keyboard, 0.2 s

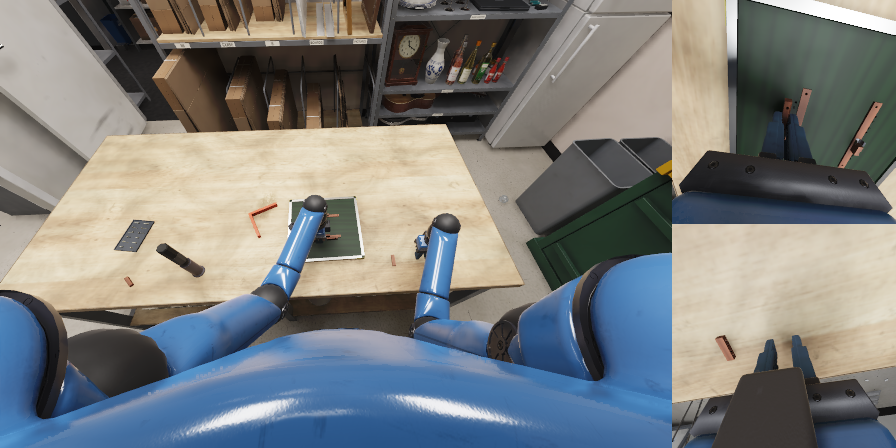R 331 803 346, 0 100 0, 100 0 1, 24. L -67 806 418, 0 100 -1, -7 1 100, 9. Base. Camera 848, 0 86 52, 100 0 0

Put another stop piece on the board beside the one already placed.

L> a1 f3 w4 x9
